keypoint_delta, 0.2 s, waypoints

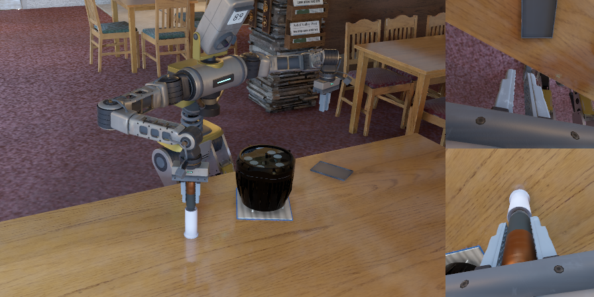R -81 853 1395, 0 100 0, -100 0 7, 30. L 424 749 1941, 0 100 0, -74 0 -68, 14. Base. Camera 991, 1 44 90, 100 -2 0

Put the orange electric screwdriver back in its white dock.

R500499501470501502530501497 L500500500 B500500500
